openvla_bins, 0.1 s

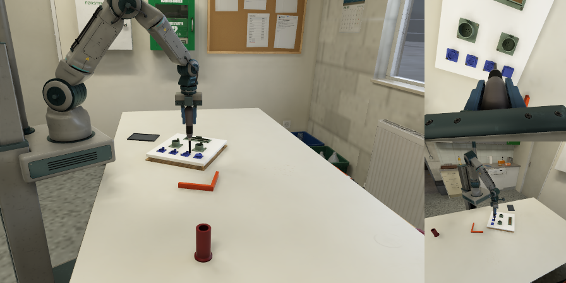R -98 -87 1352, -1 93 36, 100 -1 4, 34. Base. Camera 569, 2 -94 -34

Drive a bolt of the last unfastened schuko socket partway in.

128 128 128 128 128 128 1 128 128 128
